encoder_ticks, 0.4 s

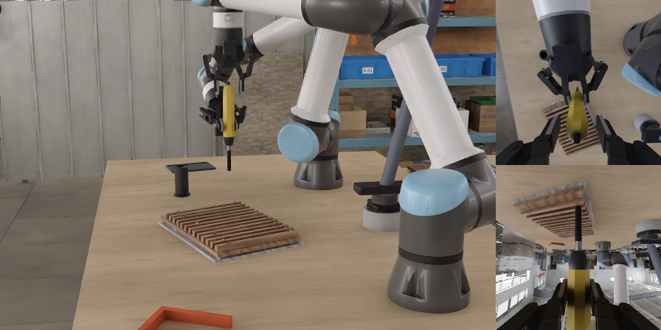R joints -33 -15 132 57 42 -157, 355 -242 225, -8 94 -34, -100 -8 0, 30. L joints 55 30 54 84 90 -37, 352 -235 328, -1 0 -100, -100 4 1, 52. Camera 569 1569 539, -14 -96 -23, -99 15 0
1668,1877,3555,2701,2529,265,30,2677,2394,2662,3006,3074,1629,52

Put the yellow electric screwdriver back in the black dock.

1661,1900,3533,2701,2533,262,20,2651,2336,2684,2973,3075,1667,33
